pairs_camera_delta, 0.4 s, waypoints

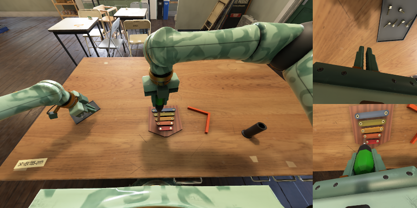R 12 -6 416, -1 60 80, 98 -15 12, 34. L -341 31 558, 19 34 92, -52 -76 39, 7. Base. Camera 542, 0 -60 -80

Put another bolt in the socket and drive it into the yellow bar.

R: position x=+0 y=-1 z=-1 grip=-34 | L: position x=-64 y=-12 z=+14 rotation rx=-15.2 ry=-24.1 rz=-36.6 grip=+1
